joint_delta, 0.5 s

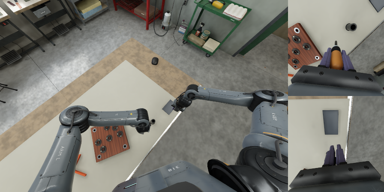R joints 48 64 -87 111 -61 -28 -1, 320 -323 230, 0 1 -100, -77 -64 -1, 9. L joints 67 3 -113 103 -71 -28 -22, 255 -23 243, 1 -1 -100, -53 -85 0, 31. Torso joints 677. Base. Camera 213 -17 1024, 35 -11 -93, -30 -95 0

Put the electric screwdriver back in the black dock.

R500501500500500501499501 L501499501500499501500469 B503421598
